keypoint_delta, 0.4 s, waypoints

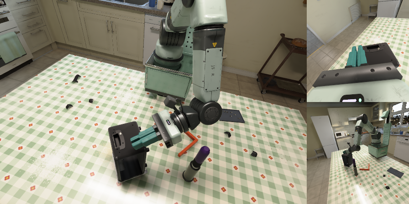R -14 396 230, -87 35 -34, -36 0 93, 6. Camera 651, 6 70 71, 100 -9 0

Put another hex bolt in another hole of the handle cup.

R478522496493482504497482493
